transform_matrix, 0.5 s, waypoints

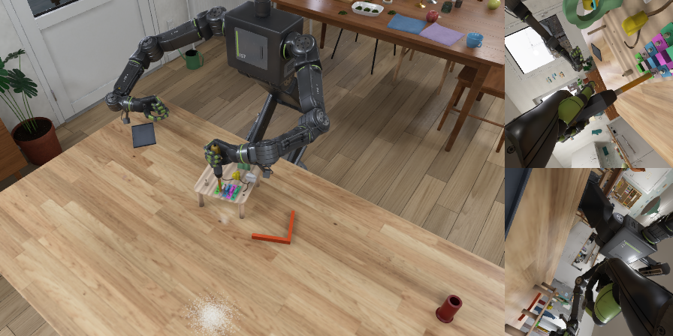R 474 -163 902, 16 98 -12, -99 16 -1, 0, tips 17 39 106, 19 51 108, 6 43 70, -10 41 62, -22 40 56. L 662 226 1006, 83 -46 -31, 50 86 7, 0, tips 65 -96 79, 21 -30 71, 5 -28 60, -11 -27 54, -27 -33 61. Base. Camera 1253 895 1890, -55 -43 -71, -60 80 -2
right matrix: -0.011 -0.987 0.160 0.474 -0.117 0.160 0.980 -0.163 -0.993 -0.008 -0.117 0.902; gripper: 0.000; thumb: 0.017 0.039 0.106; index: 0.019 0.051 0.108; middle: 0.006 0.043 0.070; ring: -0.010 0.041 0.062; little: -0.022 0.040 0.056
left matrix: -0.230 0.503 0.833 0.662 0.216 0.861 -0.460 0.226 -0.949 0.074 -0.307 1.006; gripper: 0.000; thumb: 0.065 -0.096 0.079; index: 0.021 -0.030 0.071; middle: 0.005 -0.028 0.060; ring: -0.011 -0.027 0.054; little: -0.027 -0.033 0.061
base: 0.000 0.000 0.000

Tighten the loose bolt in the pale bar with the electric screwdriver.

right matrix: -0.011 -0.987 0.160 0.474 -0.116 0.160 0.980 -0.163 -0.993 -0.008 -0.116 0.902; thumb: 0.017 0.040 0.105; index: 0.019 0.051 0.107
left matrix: -0.237 0.511 0.826 0.662 0.217 0.857 -0.468 0.227 -0.947 0.068 -0.314 1.001; thumb: 0.064 -0.096 0.080; index: 0.021 -0.030 0.068; middle: 0.005 -0.030 0.060; ring: -0.012 -0.029 0.051; little: -0.027 -0.033 0.060
